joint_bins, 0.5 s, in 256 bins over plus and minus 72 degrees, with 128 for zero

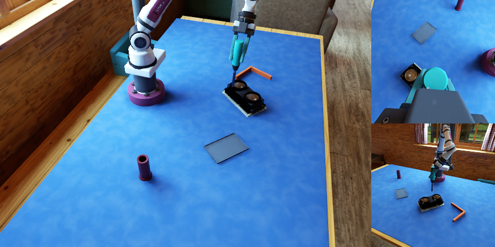R joints -27 30 87 -56 98 101, 382 77 226, -5 -51 -86, -100 9 0, 33. Camera 486 -901 814, -22 67 -71, 95 31 0

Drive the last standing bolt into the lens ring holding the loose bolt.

120 134 123 131 133 139 1
